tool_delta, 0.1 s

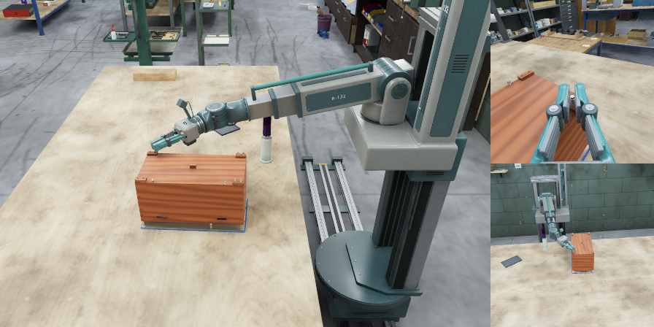R -274 697 1173, -80 15 -59, -59 6 81, 6. Base. Camera 899, 0 55 84, 100 0 0

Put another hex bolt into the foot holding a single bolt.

R492500501500500500499
